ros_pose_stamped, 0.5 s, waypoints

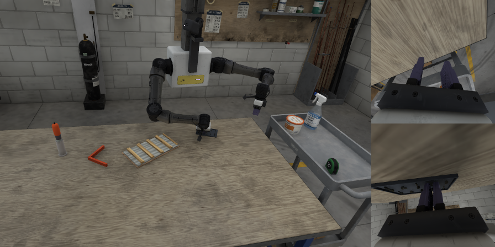R 412 6 24, -53 22 -82, -38 -93 0, 6. L 465 371 169, 0 0 -100, -73 68 0, 39. Base. Camera 1700 -562 969, -80 27 -54, 28 96 6
right_pose: {position: {x: 0.4123, y: 0.0063, z: 0.0238}, orientation: {x: -0.935, y: 0.183, z: 0.298, w: 0.060}}
right_gripper: {position: 0.0060}
left_pose: {position: {x: 0.4651, y: 0.3708, z: 0.1688}, orientation: {x: -0.398, y: 0.917, z: -0.001, w: 0.002}}
left_gripper: {position: 0.0392}
base: {forward: 0.0000, left: 0.0000, turn_left: 0.000}

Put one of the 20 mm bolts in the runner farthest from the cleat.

right_pose: {position: {x: 0.4269, y: -0.0178, z: 0.0440}, orientation: {x: -0.934, y: 0.225, z: 0.275, w: 0.041}}
right_gripper: {position: 0.0000}
base: {forward: 0.0001, left: 0.0000, turn_left: 0.000}
